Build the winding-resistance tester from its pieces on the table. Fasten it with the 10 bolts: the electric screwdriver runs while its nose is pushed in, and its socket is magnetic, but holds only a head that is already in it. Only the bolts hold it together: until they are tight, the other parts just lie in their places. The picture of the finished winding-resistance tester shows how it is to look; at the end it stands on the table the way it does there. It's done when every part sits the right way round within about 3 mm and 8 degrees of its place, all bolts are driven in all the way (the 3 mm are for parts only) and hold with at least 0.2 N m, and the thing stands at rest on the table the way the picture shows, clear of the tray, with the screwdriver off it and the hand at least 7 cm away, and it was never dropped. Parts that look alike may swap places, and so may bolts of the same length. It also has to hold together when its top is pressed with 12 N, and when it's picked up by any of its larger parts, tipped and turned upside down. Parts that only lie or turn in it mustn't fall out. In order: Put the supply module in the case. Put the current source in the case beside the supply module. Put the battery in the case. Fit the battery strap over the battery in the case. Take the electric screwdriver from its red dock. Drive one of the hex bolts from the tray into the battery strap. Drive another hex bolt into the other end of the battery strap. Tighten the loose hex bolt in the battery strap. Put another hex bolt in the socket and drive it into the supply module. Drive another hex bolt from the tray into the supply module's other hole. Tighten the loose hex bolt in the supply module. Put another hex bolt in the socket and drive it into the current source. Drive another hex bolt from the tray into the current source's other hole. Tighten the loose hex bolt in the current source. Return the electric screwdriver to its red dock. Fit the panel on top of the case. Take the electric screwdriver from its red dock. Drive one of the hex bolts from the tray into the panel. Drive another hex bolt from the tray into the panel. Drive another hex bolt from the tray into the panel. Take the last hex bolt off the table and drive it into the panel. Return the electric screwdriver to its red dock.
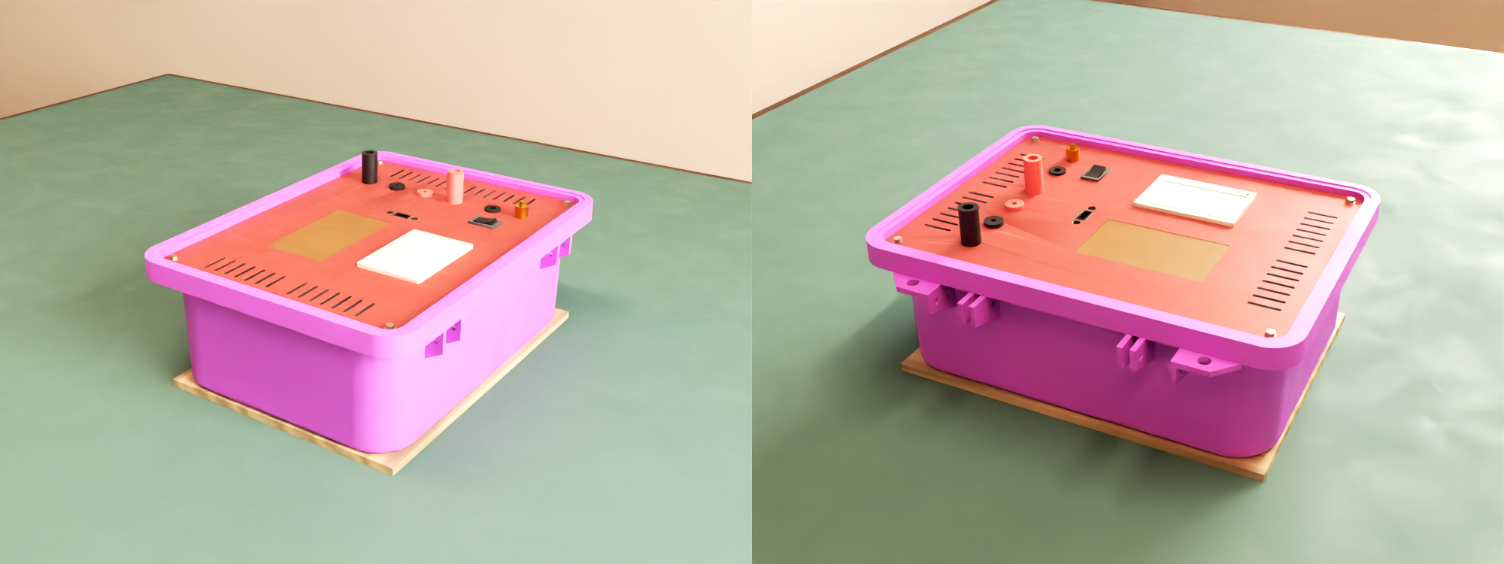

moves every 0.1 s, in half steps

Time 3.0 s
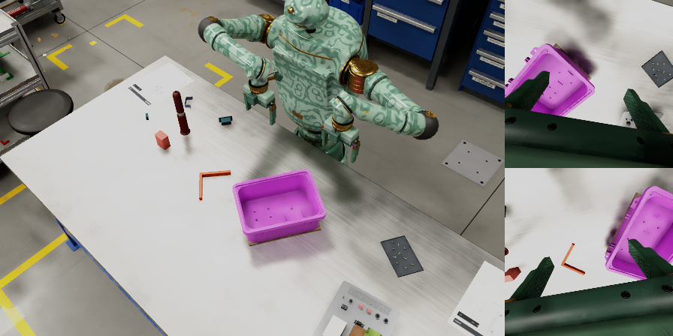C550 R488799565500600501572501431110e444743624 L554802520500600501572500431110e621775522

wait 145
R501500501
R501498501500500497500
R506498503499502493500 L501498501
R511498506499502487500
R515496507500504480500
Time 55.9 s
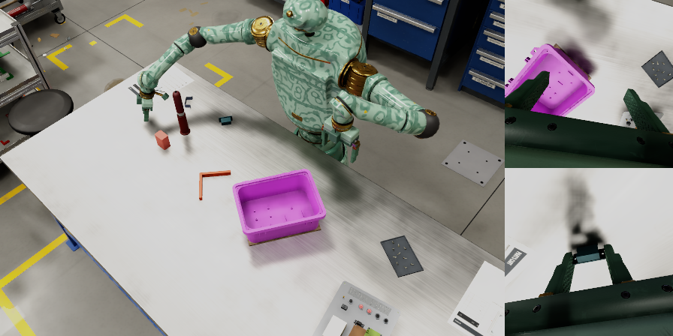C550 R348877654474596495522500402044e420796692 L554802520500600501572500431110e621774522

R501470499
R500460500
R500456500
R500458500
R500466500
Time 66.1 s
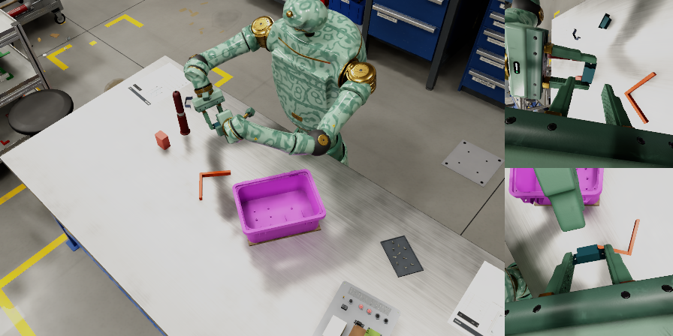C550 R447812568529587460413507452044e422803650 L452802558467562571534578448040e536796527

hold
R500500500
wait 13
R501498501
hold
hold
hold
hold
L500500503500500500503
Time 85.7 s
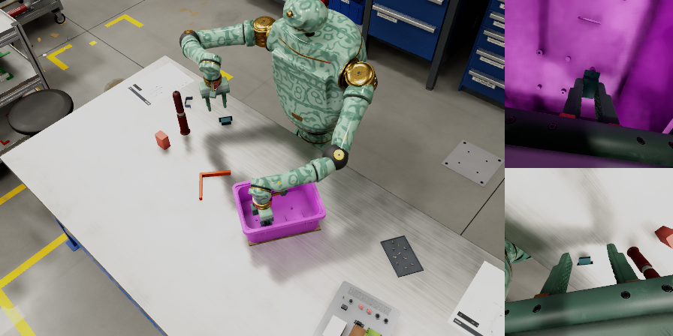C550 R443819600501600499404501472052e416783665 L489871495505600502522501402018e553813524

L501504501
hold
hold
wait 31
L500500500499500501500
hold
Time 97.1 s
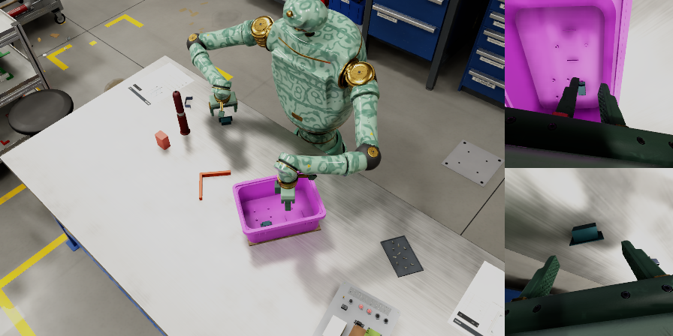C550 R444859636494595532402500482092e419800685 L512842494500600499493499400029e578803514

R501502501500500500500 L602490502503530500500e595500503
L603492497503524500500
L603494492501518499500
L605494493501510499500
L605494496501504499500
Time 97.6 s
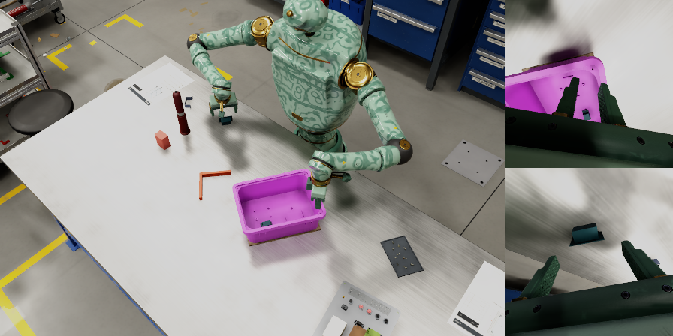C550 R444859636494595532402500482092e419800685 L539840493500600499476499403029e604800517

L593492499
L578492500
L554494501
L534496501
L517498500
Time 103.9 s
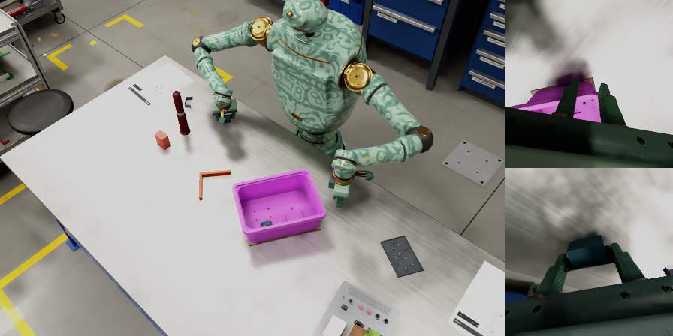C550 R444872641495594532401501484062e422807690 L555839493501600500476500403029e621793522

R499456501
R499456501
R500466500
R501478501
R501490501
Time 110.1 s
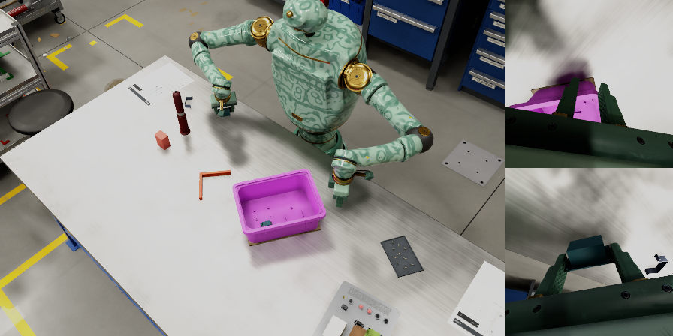C550 R445861641495594533401501484062e420801690 L555838494500600501477501403029e621793522

R516484471 L476488526510484507505
R525476454 L460482539517476512500
R532468435 L447476551522468515500
R540460420 L435468563528460517500
R542456412497500497500 L431462570532458516505
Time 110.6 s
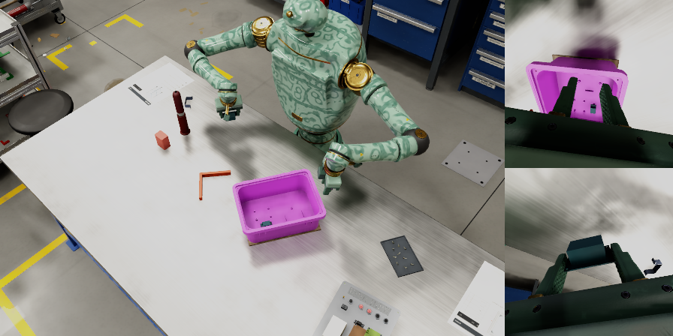C550 R453853624495594533401501484062e418799671 L541832507485597518505519402039e617793521

R545454412496498493500 L430458571535458516500
R548454412492492486500 L431458570537458515504
R551456409485484479500e518506432 L432456571539458512500
R552458408478480469500 L432456571542460509505
R552456408472474463500 L429454574544462508500
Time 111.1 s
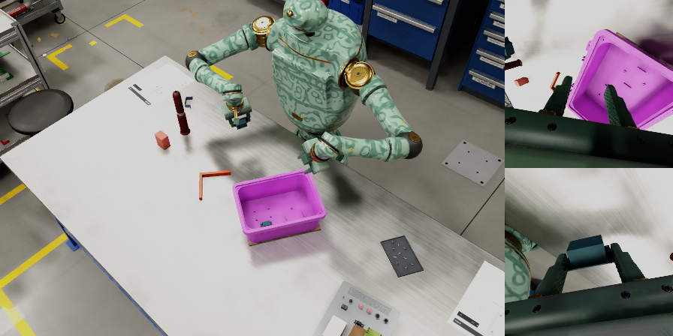C550 R465842602508597524405514473062e421797649 L525822524466586538534549420048e611794518

R551454406467470460500 L428458575545462506500e470522492
R552454405461470460500 L427462571547464505500
R553456402457470461500 L428468570547468505503
R551454400455470462500 L428476570547470502500
R550458407457474467500e556560454 L434486564542474501500
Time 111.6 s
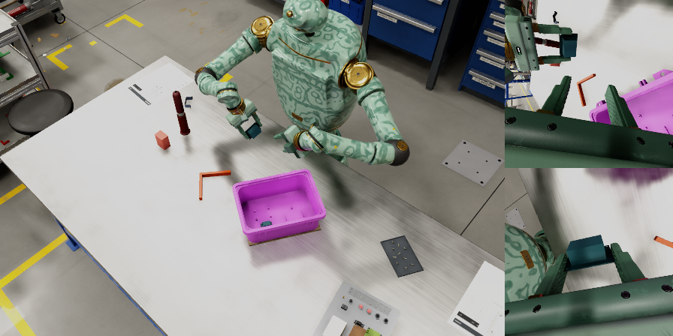C550 R481828573542590495428530437062e430809637 L503813545448562558553577465051e602801516

R542464420461478474500 L445494556534480501500
R531472440468484481500 L461502543524488502500
R522480459476490487500 L477506528513494502500
R512488478485494493500 L487506515504496501500
R504496493 L496502507501498501500
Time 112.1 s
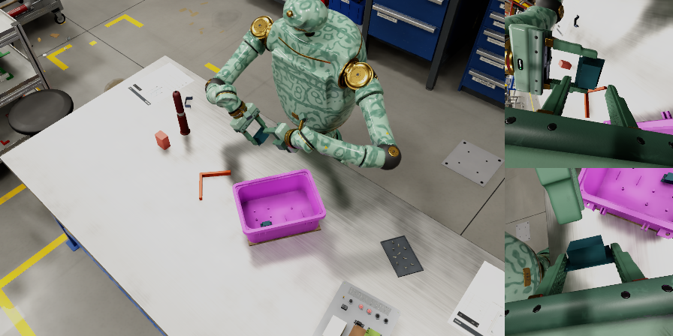C550 R487822561555581482440524423062e441817629 L495814553442553562555581482051e596806516

hold
R500500500
hold
hold
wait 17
L499500501500500500503
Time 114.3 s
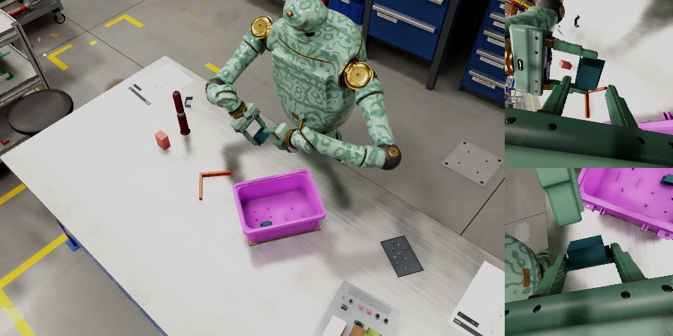C550 R487823561555581482440524423062e441818629 L495814553442553562555582482051e596806517

L496504504
L491508508500498503492
L487514515
L481518521500498503500
L477520522
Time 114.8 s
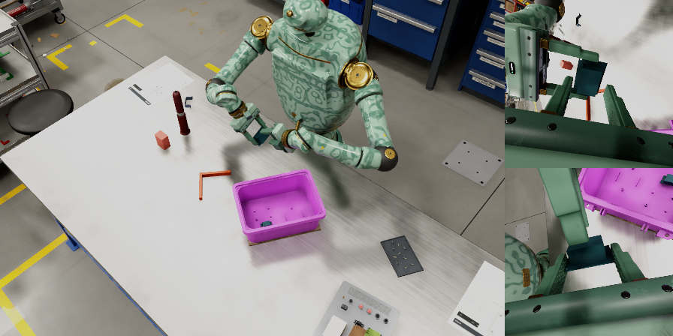C550 R487823561555581482440524423062e441818629 L492817557440552562553583482046e594809517

L477520522
L483516520
L488510514500500503503
L494506508
L497502506500500500495
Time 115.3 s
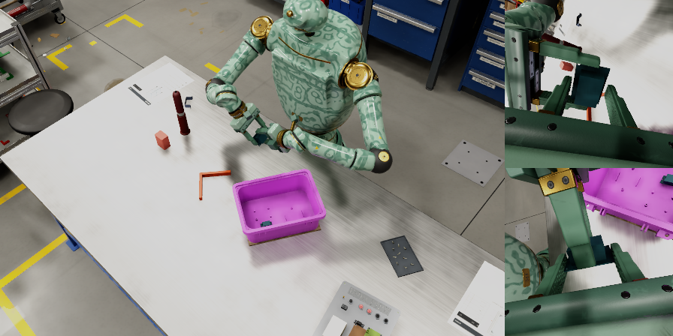C550 R487823561555581482440524423062e441818629 L488821560440551562553583483049e590813518

hold
hold
L500500500500500500475
hold
hold
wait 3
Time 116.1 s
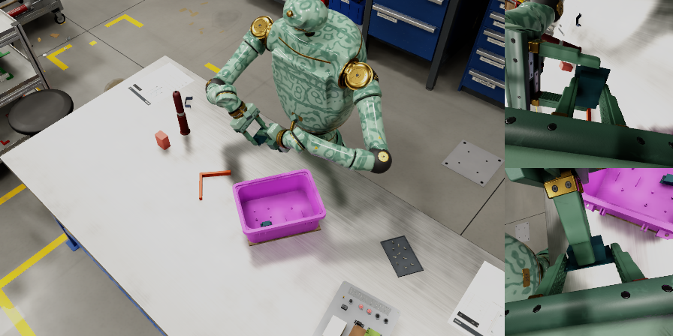C550 R487823560555581482440524423062e441818629 L488821561440551562553583483030e589813518

R501500501499500499500
hold
hold
hold
R501498501
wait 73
R501498501500500500514
R501498501500500500508
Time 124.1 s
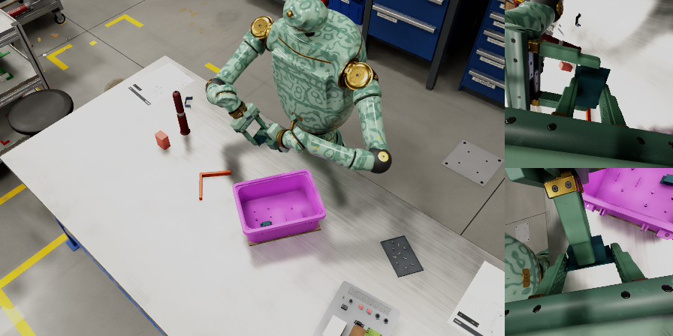C550 R487823561555581482440524424067e441818629 L488821561440551562553583482030e589813518

hold
hold
L501498501
R496494504 L503498500
R490486507 L503496497
R481474510 L509494486494502500500
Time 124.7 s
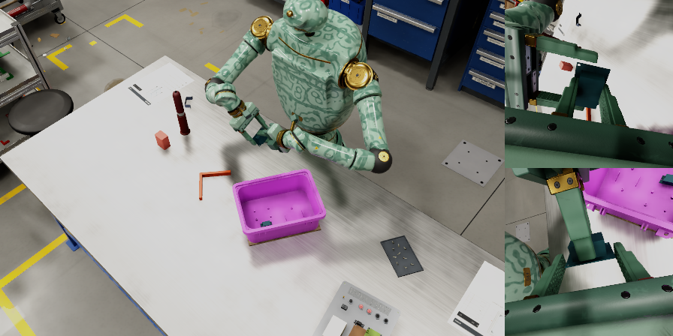C550 R486821561555581482440524424070e440817629 L488820560440551562553583483030e589812518

R473462512 L513492471486504497500
R460460522503500506500 L515500449475510494500
R449466533504500510500 L512510429462518489500
R443488544505500517500 L504526412449526485500
R438512551508500523500 L495540402441532482500
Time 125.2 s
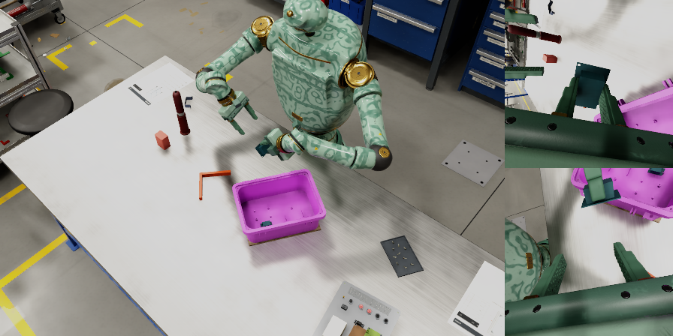C550 R475814568549586484438521424070e431807635 L491823544452571552554570454030e586804515

R437532556511500526500e469488549 L488548398438536479500
R438544560511502528500 L485550398438540476500
R442552561511502528500 L486554405441542474500
R442554564511500528500 L487558409445542469500
R442554564511500528500 L490558423454538472500
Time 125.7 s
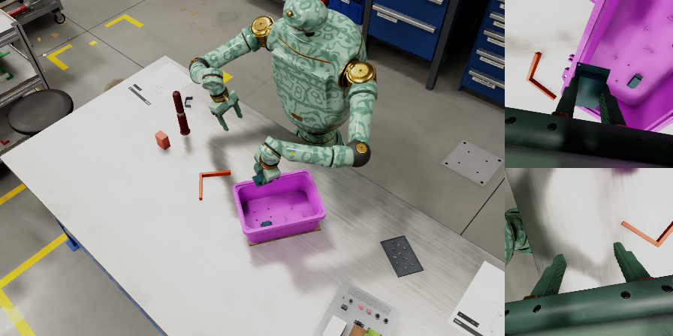C550 R458826584525596491433511426070e423806650 L487837518485597519537523410030e566797514

R442552561511500528500 L491554442464530477500e443512516
R448548556509502527500 L495544466475520483500
R453542549508502523500 L497532483485512490500
R465530536505500517500 L500516494493506496500
R478520527505500511500
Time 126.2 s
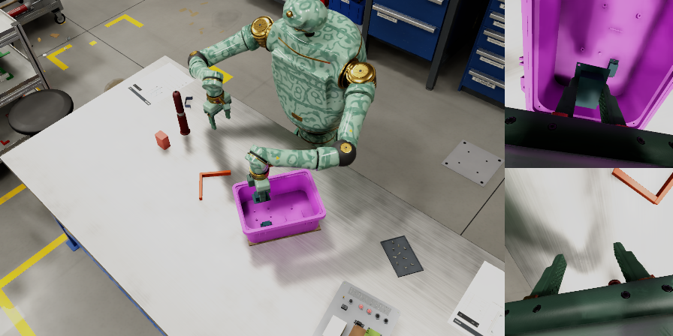C550 R445838598504600498431501428070e421808663 L486847509501600500522500403030e557800517

R490508515504500507500
hold
hold
hold
R500500500
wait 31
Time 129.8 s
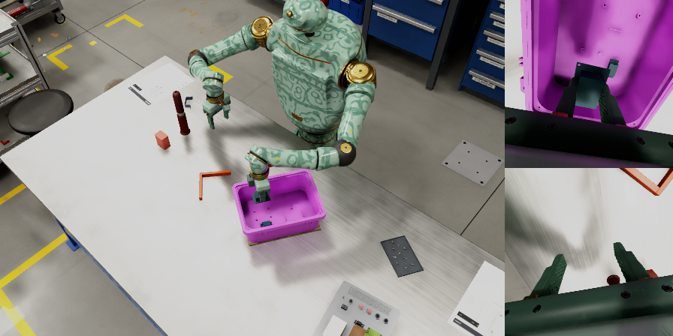C550 R443839600501600500431501428070e421807665 L486847509501600500522500403030e557800517

L500502500
L500508503
L500520503
L501536501
L501548501
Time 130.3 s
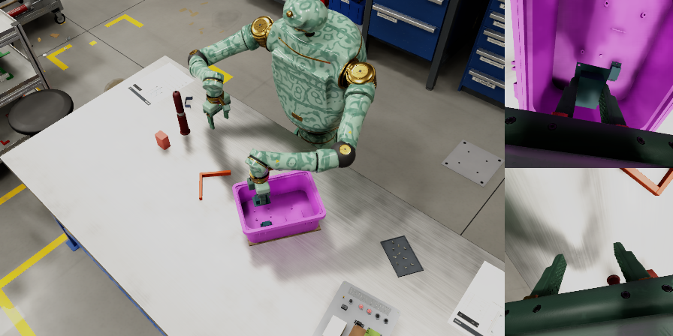C550 R443839600501600500431501428070e421807665 L486853509501600500522500403030e557803518

L501556501
L501562501
L501560501
L501552501
L501540501
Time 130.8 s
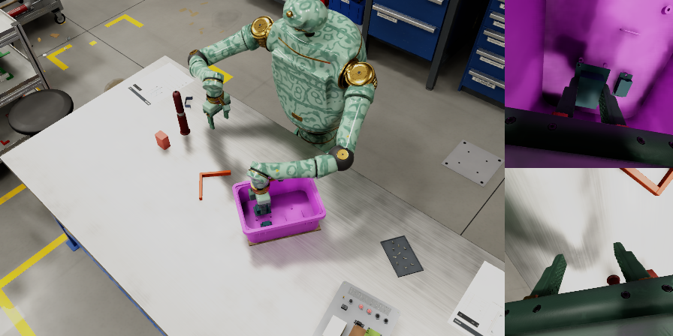C550 R443839600501600500431501428070e421807665 L486869509501600500522500403030e557811521

L501528501
L500516500
L500506500
hold
hold
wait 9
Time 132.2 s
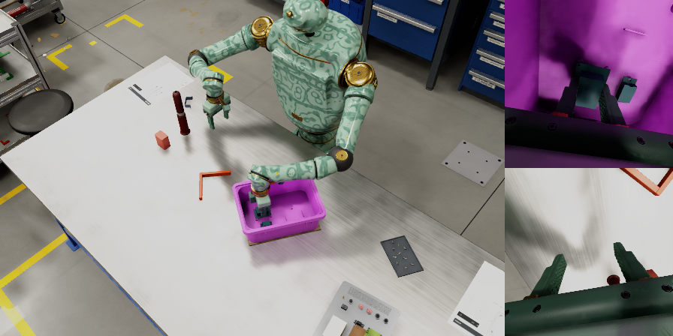C550 R443839600501600500431501428070e421807665 L486872509501600500522500403030e557813522

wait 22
L501500501
hold
L503502500
L503504500
L503504500
L503504500
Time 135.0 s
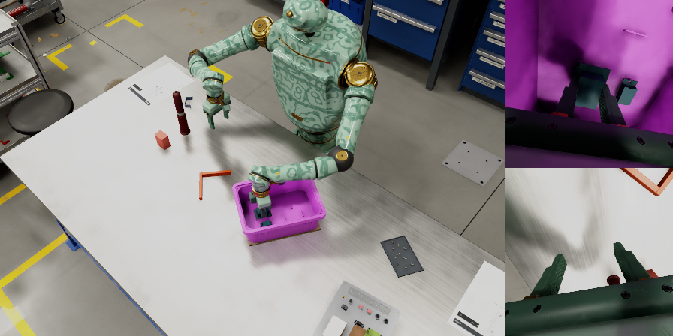C550 R443839600501600500431501428070e421807665 L486873509501600500522500403030e557813522

hold
L503504500
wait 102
L501502501
L503500500
hold
L503502500
L503502500
hold
L503504500
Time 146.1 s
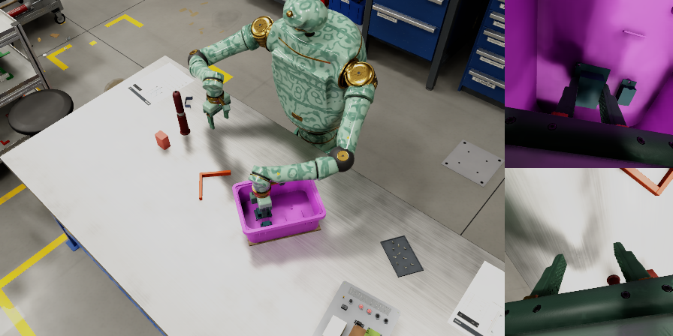C550 R443839600501600500431501428070e421807665 L486873509500600500522500403030e557814522

hold
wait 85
R500498503 L501504501499502499515
R497494511 L501504501499502499511
R494488523 L501500501
R488482539 L501492501
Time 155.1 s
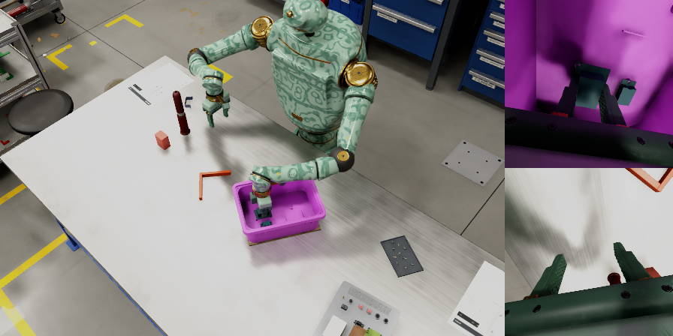C550 R443838601501600500431500428070e420806667 L487873509500600500522500402030e558814522

R482474556500502500500e495484558 L501478501
R479468570500506500500 L501456501
R479466579500514500500 L501440501
R477464583501524499500 L500426503500502500500
R477464583501532499500 L504416504500508500500
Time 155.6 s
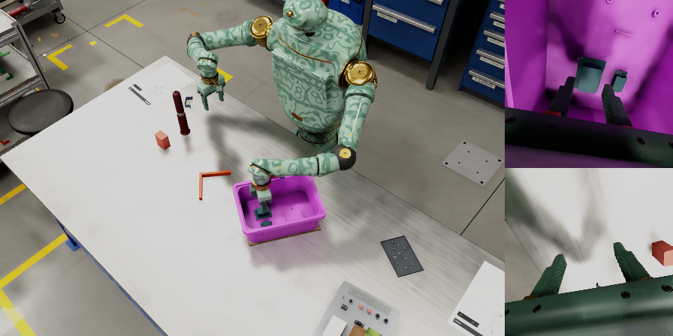C550 R437830621501600499424500435070e419798688 L487861509500600499521499402041e558807519

R476464582500540500500 L515418516501520499500
R479466579501542499500 L529426530501536499500
R480468572501540499500 L545438546501552499500
R483472558503534500500 L558452558501564499500e550488485
R489478541501524501500 L570464566501572499500
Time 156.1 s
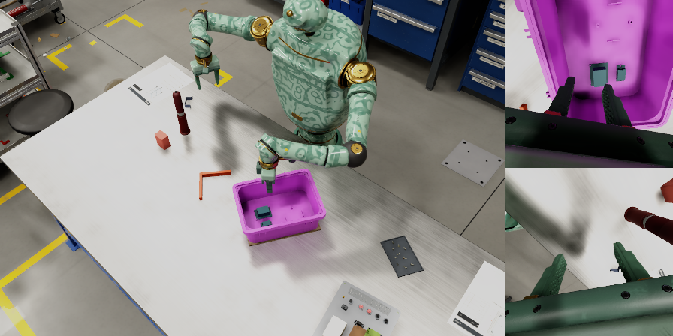C550 R431821640501600499406500465070e425786710 L496842519500600499483499401041e567800514

R494486525500514500500 L572476569501574499500
R497494514 L567486563501568499500
L556492555503554497500
L539496540503538497500
L524500524501524499500
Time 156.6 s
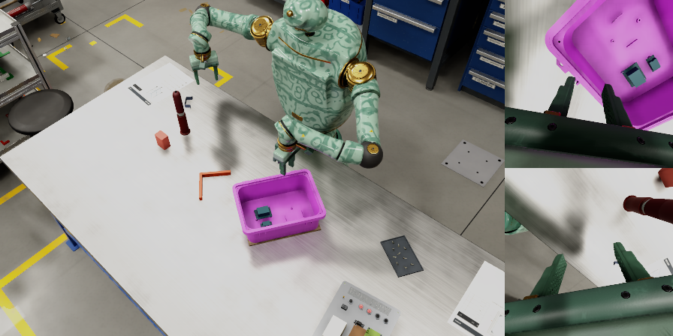C550 R430819644501600499404500471070e428783714 L511839534500600499435500424041e579799513

L510500513501512499500
hold
hold
hold
hold
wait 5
